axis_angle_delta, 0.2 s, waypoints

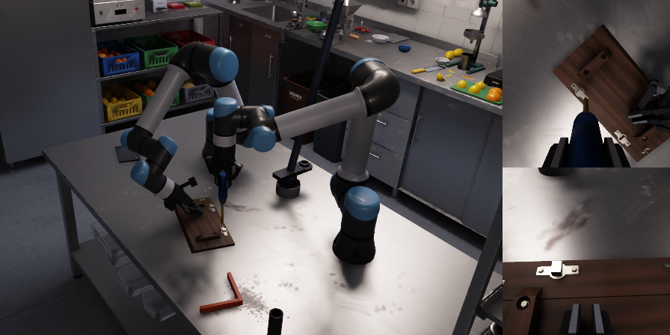R 409 -59 795, -68 25 -69, 34 94 0, 10. L 381 63 978, -1 -1 -100, 50 -87 0, 32. Camera 1267 1269 1892, -56 -67 -50, -79 62 5

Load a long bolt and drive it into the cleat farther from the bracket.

right position: 0.0 0.0 -0.2; rotation: -0.21 -0.98 0.02 0.4
left position: 0.0 -0.1 0.1; gripper: 2.3
